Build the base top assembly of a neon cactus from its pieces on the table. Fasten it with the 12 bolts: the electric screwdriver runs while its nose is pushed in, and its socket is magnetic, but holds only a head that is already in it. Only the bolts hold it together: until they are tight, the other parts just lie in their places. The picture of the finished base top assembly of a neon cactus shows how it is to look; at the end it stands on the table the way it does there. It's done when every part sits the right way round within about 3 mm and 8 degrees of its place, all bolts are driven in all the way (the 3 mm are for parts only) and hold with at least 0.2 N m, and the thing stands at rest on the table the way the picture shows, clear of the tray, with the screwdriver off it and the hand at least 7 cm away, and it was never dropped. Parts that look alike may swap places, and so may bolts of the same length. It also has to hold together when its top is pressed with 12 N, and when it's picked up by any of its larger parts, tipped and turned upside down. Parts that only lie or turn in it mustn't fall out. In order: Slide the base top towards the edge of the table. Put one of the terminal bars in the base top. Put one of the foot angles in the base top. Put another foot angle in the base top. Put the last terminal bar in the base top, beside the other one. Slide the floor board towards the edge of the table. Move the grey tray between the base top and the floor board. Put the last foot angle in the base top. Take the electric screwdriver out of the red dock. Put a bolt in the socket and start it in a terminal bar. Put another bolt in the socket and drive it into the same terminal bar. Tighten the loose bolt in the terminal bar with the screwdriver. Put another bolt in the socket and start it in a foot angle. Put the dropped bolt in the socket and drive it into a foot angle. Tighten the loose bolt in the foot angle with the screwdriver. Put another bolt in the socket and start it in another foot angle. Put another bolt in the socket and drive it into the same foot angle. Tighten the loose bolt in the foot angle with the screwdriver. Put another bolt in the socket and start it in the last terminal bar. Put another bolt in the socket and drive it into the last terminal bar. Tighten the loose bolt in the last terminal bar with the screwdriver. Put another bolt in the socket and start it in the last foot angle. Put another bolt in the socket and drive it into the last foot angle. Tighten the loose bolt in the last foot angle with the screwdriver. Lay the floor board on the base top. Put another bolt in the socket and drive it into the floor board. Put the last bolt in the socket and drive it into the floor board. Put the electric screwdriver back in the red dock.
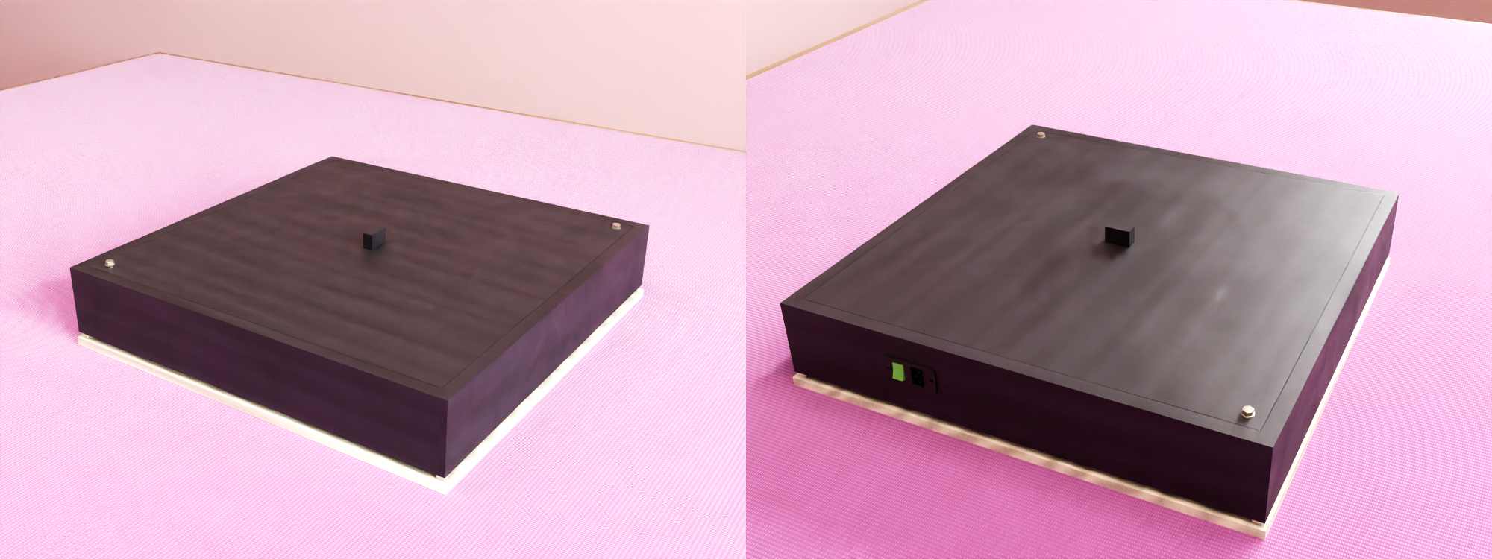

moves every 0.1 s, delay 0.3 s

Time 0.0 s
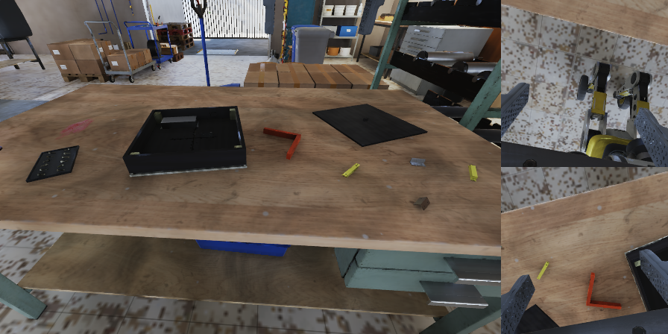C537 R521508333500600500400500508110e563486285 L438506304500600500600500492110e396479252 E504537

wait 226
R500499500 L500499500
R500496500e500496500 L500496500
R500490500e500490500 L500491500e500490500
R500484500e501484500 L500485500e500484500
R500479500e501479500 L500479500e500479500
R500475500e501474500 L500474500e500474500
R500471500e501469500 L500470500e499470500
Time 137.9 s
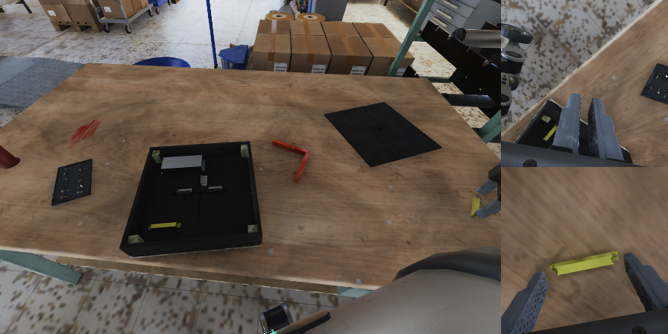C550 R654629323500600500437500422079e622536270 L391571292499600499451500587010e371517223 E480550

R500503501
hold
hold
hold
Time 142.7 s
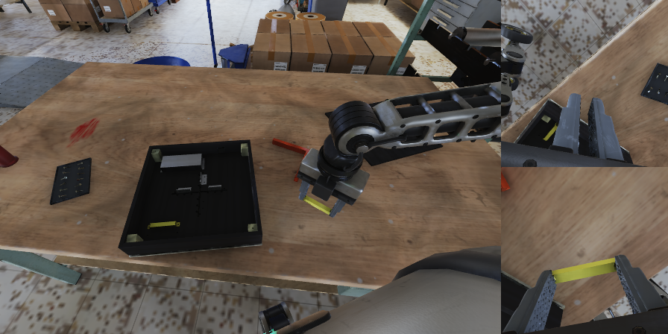C550 R528606311500600500586500449062e598535310 L391570292499600499451500587010e371517223 E480550

R449499495500481501500
R448500495500480500500
R447500494500480500500e443501514
R448500494500482500500
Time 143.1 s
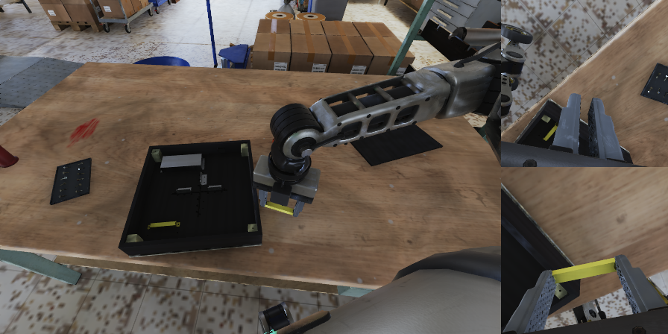C550 R509606310500600500596500472062e576538323 L391570292499600499451500587010e371517223 E480550

R448501495500485501500
R449502495500488501500
R449500496500493501500
R450499496
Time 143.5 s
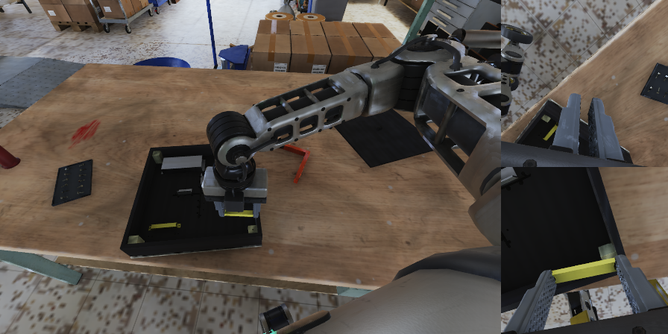C550 R484608307501600500600499502062e552541327 L391572292499600499451500587010e371517223 E480550

R449499495
R450501494
R454505495
R462513497
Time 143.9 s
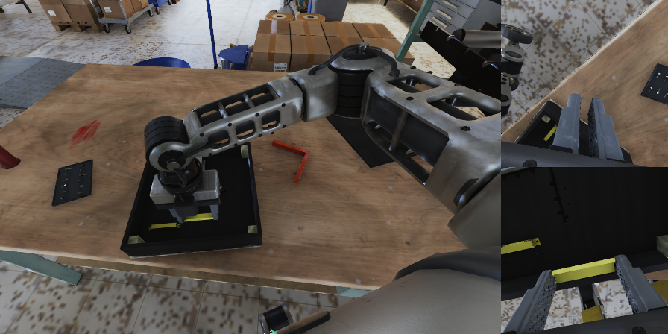C550 R462608306500600500600500508062e531542325 L391572292499600499451500587010e371517223 E480550

R475523499
R488529500
R496526501
R500518501
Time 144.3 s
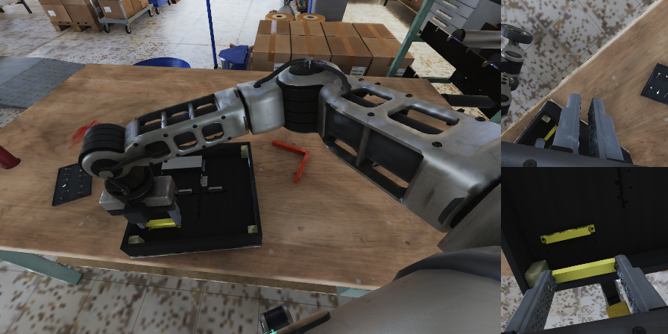C550 R446613304500600500600500508062e516546318 L391572292499600499451500587010e371517223 E480550

R501510501
hold
hold
hold
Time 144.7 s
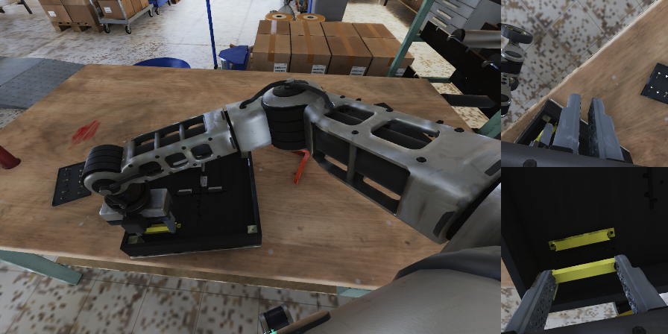C550 R445619304497600499600503508062e515549318 L391571292499600499451500587010e371517224 E480550

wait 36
R501508501
R501507501
R501504501
R501502500
R502499501
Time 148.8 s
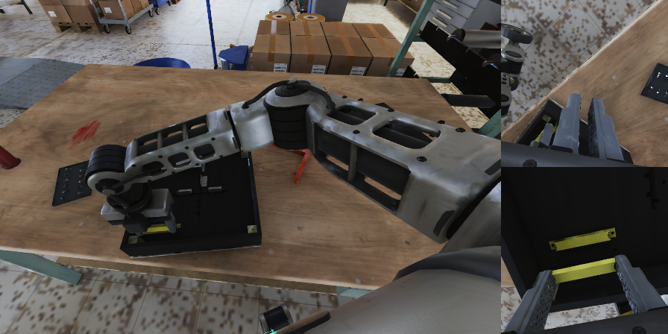C550 R445619304497600499600503508062e515549317 L391571292499600499451500587010e371517223 E480550

R502497501
R501496501
R500496500
hold
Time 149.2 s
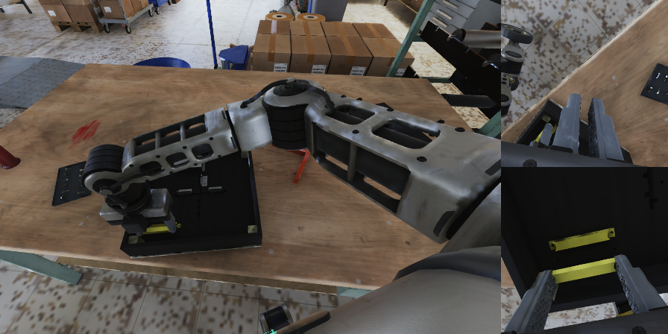C550 R445619304500600500600500508062e515549317 L391571292499600499451500587010e371517223 E480550

hold
hold
hold
hold
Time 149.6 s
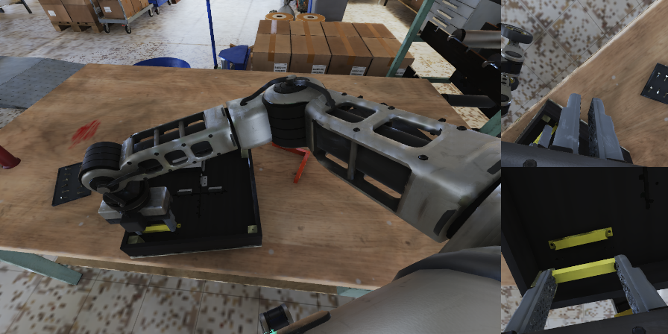C550 R445617304500600500600500508062e515548317 L391572292499600499451500587010e371517223 E480550

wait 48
R500501501
R500502501
R499505501499500500500
R499508501
R500510501
R500511501
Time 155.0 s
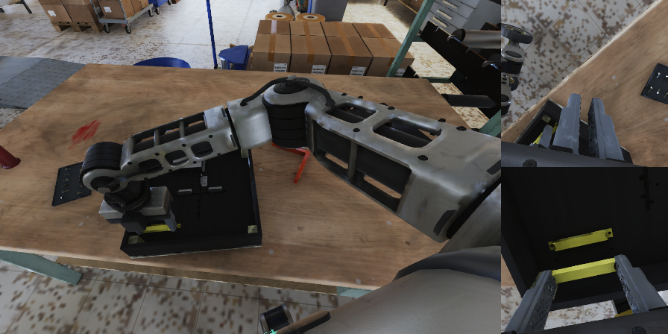C550 R445618304500600499600500508062e515549317 L391572292499600499451500587010e371517223 E480550

R500512500
R500512500
R501510500500501500500
R501507499
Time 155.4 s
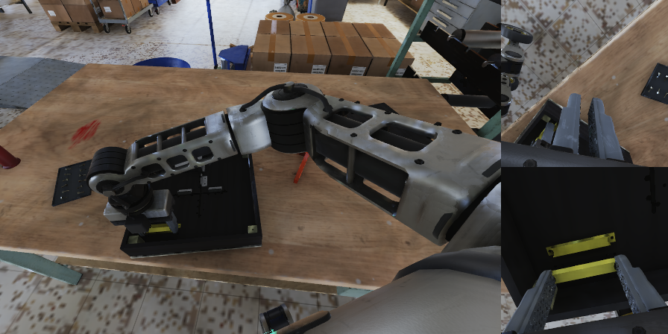C550 R445623305500600499600500508062e515551316 L391572292499600499451500587010e371517223 E480550

R500505498
R499504499
R500504499
R500504499
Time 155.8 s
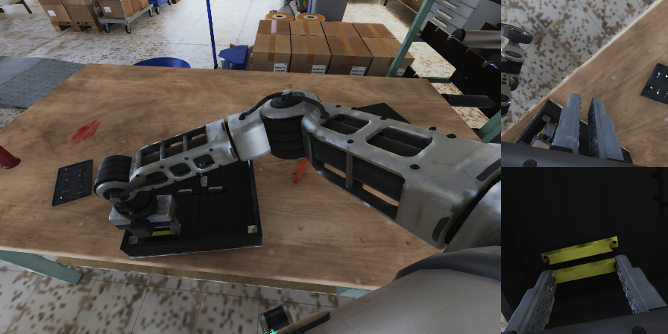C550 R446626304500600499600500507062e514553315 L391572292499600499451500587010e371517223 E480550

hold
hold
hold
hold
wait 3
